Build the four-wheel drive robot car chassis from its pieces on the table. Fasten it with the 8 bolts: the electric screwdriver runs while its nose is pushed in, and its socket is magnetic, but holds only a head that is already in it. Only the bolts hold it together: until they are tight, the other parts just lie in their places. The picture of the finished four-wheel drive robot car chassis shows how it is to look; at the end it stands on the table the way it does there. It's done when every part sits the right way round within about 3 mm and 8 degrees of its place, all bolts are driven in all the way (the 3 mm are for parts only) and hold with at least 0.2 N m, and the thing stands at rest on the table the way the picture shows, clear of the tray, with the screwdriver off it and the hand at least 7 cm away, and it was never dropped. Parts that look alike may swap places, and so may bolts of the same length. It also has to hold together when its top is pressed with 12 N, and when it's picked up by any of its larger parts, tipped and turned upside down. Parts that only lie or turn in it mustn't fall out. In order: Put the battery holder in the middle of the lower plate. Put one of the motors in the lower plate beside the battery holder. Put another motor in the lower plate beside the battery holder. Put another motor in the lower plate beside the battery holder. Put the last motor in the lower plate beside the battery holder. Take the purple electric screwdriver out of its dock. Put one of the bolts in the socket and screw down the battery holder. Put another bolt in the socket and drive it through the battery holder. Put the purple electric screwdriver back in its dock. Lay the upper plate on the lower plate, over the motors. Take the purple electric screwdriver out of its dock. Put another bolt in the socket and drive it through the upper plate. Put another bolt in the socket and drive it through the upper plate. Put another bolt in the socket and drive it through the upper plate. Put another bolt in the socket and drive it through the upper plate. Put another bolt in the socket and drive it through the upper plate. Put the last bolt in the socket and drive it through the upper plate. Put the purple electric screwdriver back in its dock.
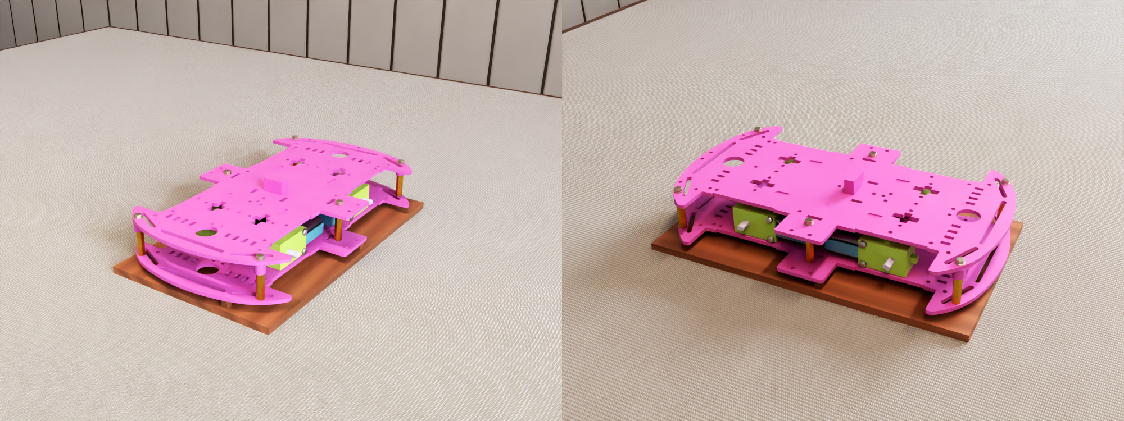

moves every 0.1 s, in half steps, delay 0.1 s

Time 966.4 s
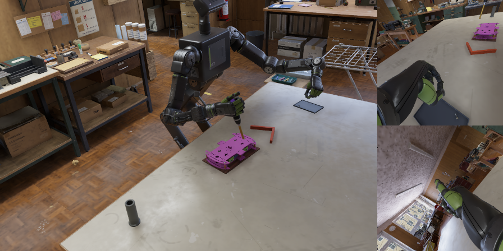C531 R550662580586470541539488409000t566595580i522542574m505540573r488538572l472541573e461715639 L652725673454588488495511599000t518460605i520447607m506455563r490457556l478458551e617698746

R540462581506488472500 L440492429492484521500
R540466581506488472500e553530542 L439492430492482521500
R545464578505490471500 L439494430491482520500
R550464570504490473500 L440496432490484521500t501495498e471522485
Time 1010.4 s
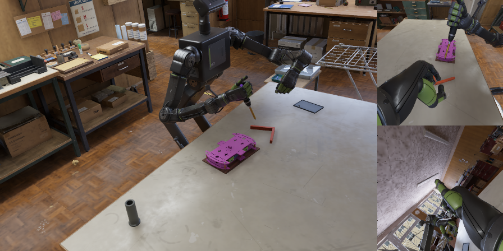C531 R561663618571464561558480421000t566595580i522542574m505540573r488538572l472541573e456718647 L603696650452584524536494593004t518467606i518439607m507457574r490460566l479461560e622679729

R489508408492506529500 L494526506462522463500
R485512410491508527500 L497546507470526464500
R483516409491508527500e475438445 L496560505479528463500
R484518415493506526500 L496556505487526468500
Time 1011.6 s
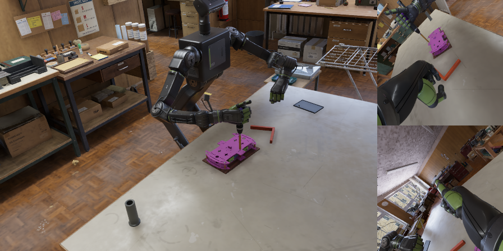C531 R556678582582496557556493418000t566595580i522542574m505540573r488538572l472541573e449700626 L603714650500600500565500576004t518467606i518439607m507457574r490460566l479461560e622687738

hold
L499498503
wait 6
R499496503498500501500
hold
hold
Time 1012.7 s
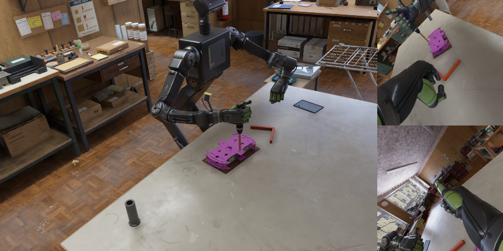C531 R556678582582496557556493418000t566595580i522542574m505540573r488538572l472541573e449699626 L603714650499600500565500576004t518467606i518439607m507457574r490460566l479461560e621687738

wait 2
R501496502
R502496499
R502498499
R501500502
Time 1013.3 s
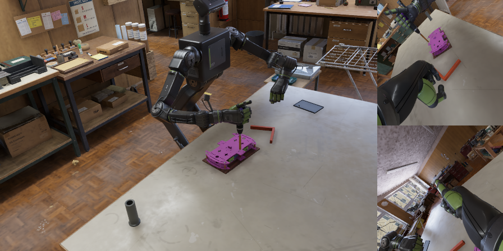C531 R556678581582496557556493418000t566595580i522542574m505540573r488538572l472541573e449699626 L603714650499600500565500576004t518467606i518439607m507457574r490460566l479461560e621687738

R500500504
R500500504
hold
R499498503
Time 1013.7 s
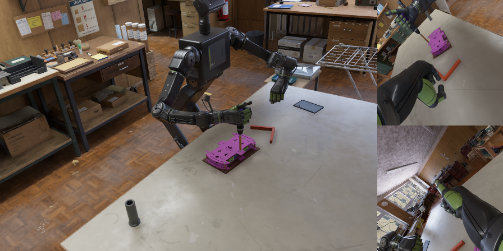C531 R556679581582496557556493418000t566595580i522542574m505540573r488538572l472541573e450700626 L603714650499600500565500576004t518467606i518439607m507457574r490460566l479461560e621687738

R499500503
hold
R500500504
hold
R499496503
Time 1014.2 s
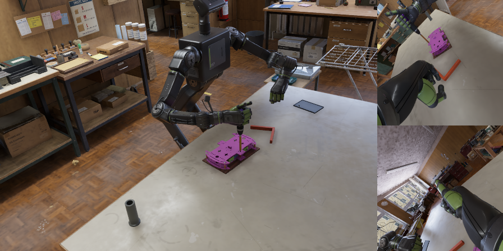C531 R557680581582497557556492418000t566595580i522542574m505540573r488538572l472541573e450700626 L603714650499600500565500576004t518467606i518439607m507457574r490460566l479461560e622687738

hold
hold
hold
hold
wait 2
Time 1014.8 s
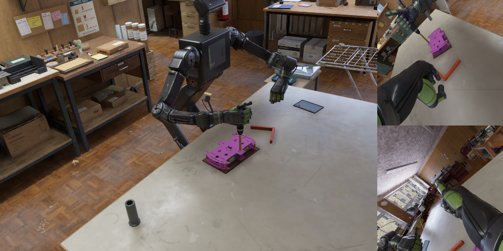C531 R556680581582497557556493418000t566595580i522542574m505540573r488538572l472541573e450700626 L603714650499600500565500576004t518467606i518439607m507457574r490460566l479461560e621687738

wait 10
R502498506
R500498507
hold
R498498501
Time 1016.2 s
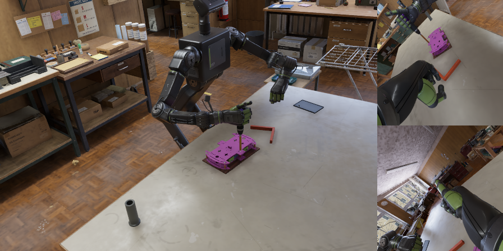C531 R557680582582497557556492418000t566595580i522542574m505540573r488538572l472541573e450700626 L603714650499600500565500576004t518467606i518439607m507457574r490460566l479461560e621687738

hold
R500498500
hold
R501498502
R502498503
hold
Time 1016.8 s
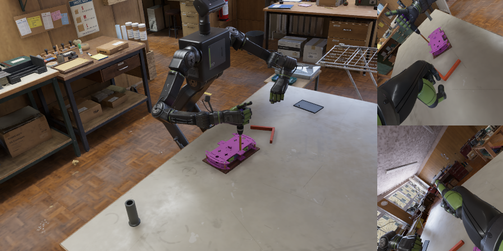C531 R557680581582497557556493418000t566595580i522542574m505540573r488538572l472541573e450700626 L603714650499600500565500576004t518467606i518439607m507457574r490460566l479461560e621687738

R500498507
hold
R496496505
hold
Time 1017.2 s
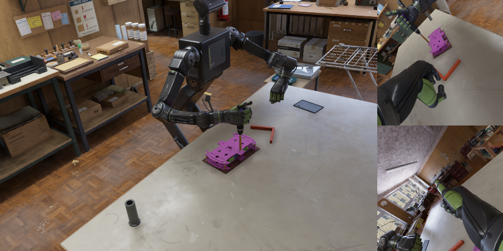C531 R557680582582497557556493418000t566595580i522542574m505540573r488538572l472541573e450700626 L603714650499600500565500576004t518467606i518439607m507457574r490460566l479461560e621687738

R497496499
hold
R500496500
R503496501
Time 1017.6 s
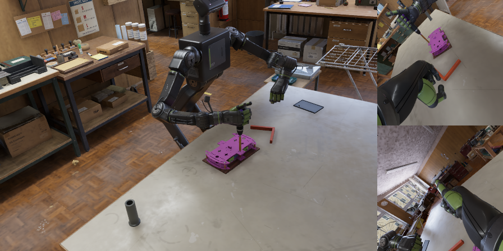C531 R556680581582496557556493418000t566595580i522542574m505540573r488538572l472541573e450700626 L603714650499600500565500576004t518467606i518439607m507457574r490460566l479461560e621687738

R502498503
R500498507
R499498506
R500498504
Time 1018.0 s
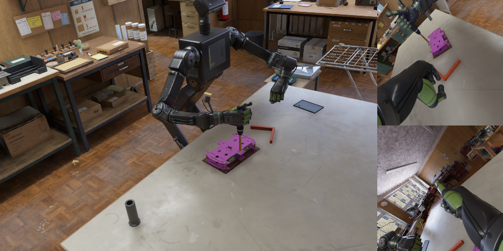C531 R557680581582496557556493418000t566595580i522542574m505540573r488538572l472541573e450700626 L603714650499600500565500576004t518467606i518439607m507457574r490460566l479461560e621687738

hold
hold
R499496503
hold
Re566568536
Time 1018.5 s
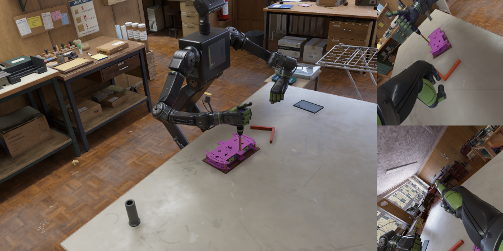C531 R557681581582497557556493418000t566595580i522542574m505540573r488538572l472541573e450701626 L603714650499600500565500576004t518467606i518439607m507457574r490460566l479461560e621687738

hold
hold
hold
hold
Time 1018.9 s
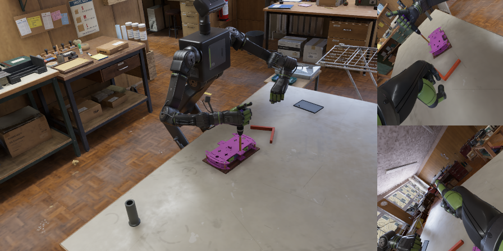C531 R557681581582497557556493418000t566595580i522542574m505540573r488538572l472541573e458709631 L603714650499600500565500576004t518467606i518439607m507457574r490460566l479461560e622687738

hold
hold
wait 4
R500498504
R500504504
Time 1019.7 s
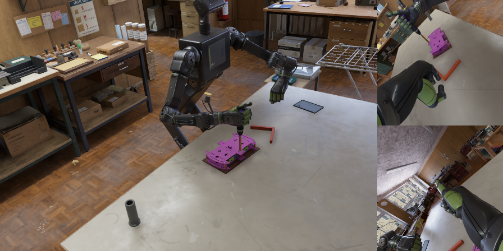C531 R557681581582497557556493418000t566595580i522542574m505540573r488538572l472541573e458709631 L603714650499600500565500576004t518467606i518439607m507457574r490460566l479461560e622687738

R499508503
R499510503
hold
hold
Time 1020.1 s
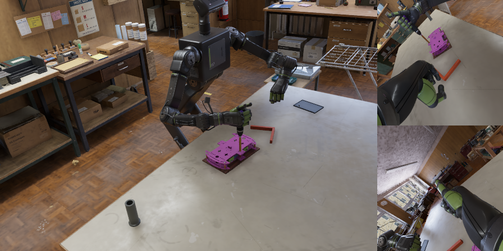C531 R556682582582497557556492418000t566595580i522542574m505540573r488538572l472541573e458710631 L603714650499600500565500576004t518467606i518439607m507457574r490460566l479461560e622687738

R501506502
hold
hold
hold
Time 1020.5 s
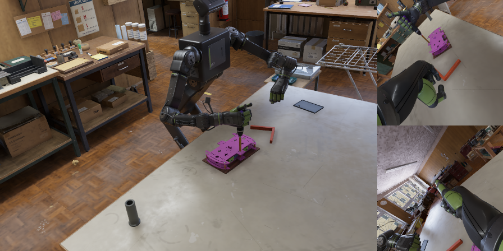C531 R557682582582497557556492418000t566595580i522542574m505540573r488538572l472541573e459710631 L603714650499600500565500576004t518467606i518439607m507457574r490460566l479461560e621687738

Re516514511
R498506501
hold
R501506502
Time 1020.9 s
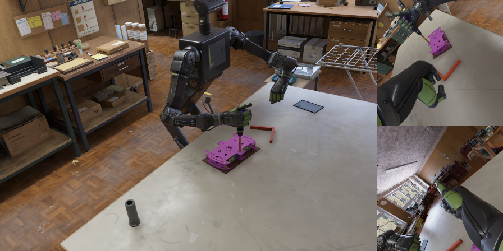C531 R557682582582497557556492418000t566595580i522542574m505540573r488538572l472541573e460711632 L603714650499600500565500576004t518467606i518439607m507457574r490460566l479461560e621687738

hold
L504500507500496500500
R498506501 L513504513499490503500
L526506526499480503500
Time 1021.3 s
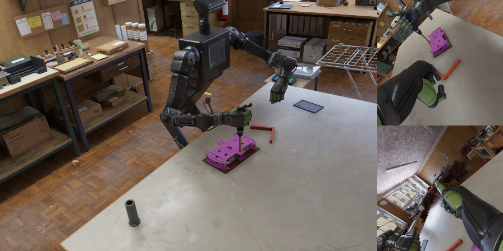C531 R557682582582498557556492418000t566595580i522542574m505540573r488538572l472541573e460711632 L604715651499600500564500577004t518467606i518439607m507457574r490460566l479461560e622687739

L539508539499470503500
R501506502 L551510550499460506500
L560510557500452507500
R499508503 L565510561501448509500
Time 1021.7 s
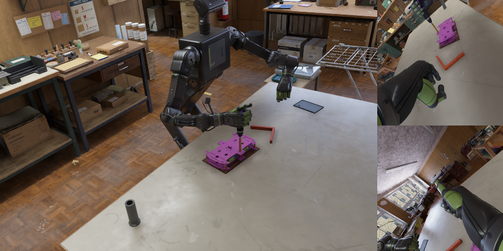C531 R557683582582497557556492418000t566595580i522542574m505540573r488538572l472541573e460711632 L613717660496600499542503591004t518467606i518439607m507457574r490460566l479461560e623690750

L567512561499446510500
R500506500 L569514563500446507500
R500506500 L567516564500446507500
L566516562500446507500
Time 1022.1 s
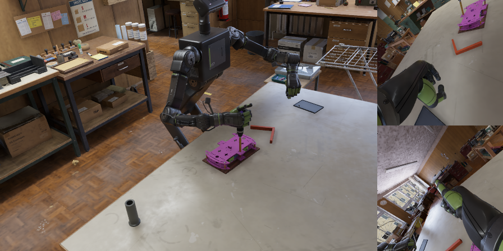C531 R557683582582498557556492418000t566595580i522542574m505540573r488538572l472541573e460711632 L628720673490599496502504600004t518467606i518439607m507457574r490460566l479461560e623690769

R498508501 L565516561500446507500
L562514560500448507500
L562516560500448507500
L553526549500448507500
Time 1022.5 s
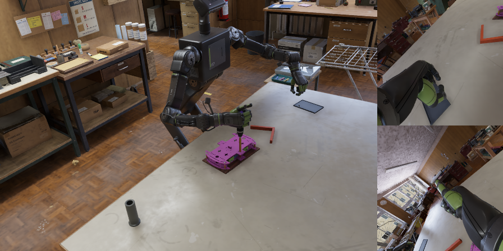C531 R557683582582498557556492418000t566595580i522542574m505540573r488538572l472541573e460711633 L642724686486599491461503592004t518467606i518439607m507457574r490460566l479461560e620689784

R499508498 L541540535500448507500
L523550518502456506500
L508556505500466504500
L499554498501482502500
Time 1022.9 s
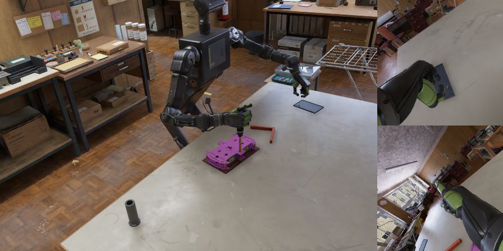C531 R557683582582498557556492418000t566595580i522542574m505540573r488538572l472541573e461711633 L650732693485598486433500575004t518467606i518439607m507457574r490460566l479461560e617691790

R499508498i500501495m500501495r500501496l500500498 L496550498500494500500
L496538500
L498526504
L497512502
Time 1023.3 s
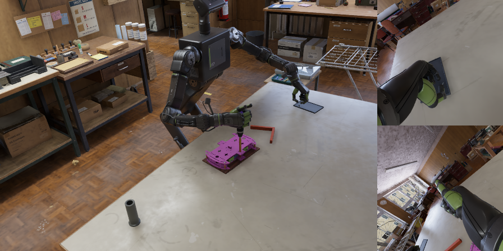C531 R557683582582498557556492418000t566595580i522541573m505540573r488538572l472541573e461711633 L650743693485598485427500569004t518467606i518439607m507457574r490460566l479461560e613696789

hold
L499500498
hold
L500498500
